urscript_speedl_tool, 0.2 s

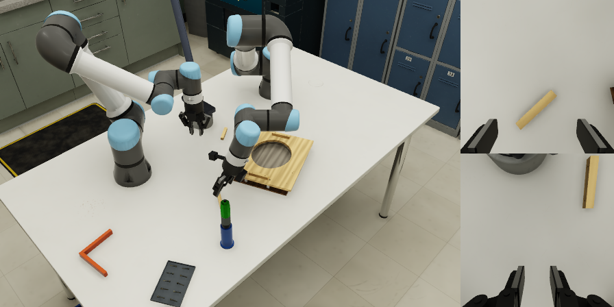R -172 1100 1440, 0 100 0, 98 0 -21, 30. L -59 1130 1134, -33 94 6, 52 14 84, 85. Camera 1202, -2 65 76, 100 3 0

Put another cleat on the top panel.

speedl(in_tool([0.000, 0.000, 0.000, 0.00, 0.00, 0.00]), a=5) # right
rq_move(165) # right
speedl(in_tool([-0.002, 0.005, -0.023, 0.17, 0.19, -0.65]), a=5) # left
rq_move(0) # left
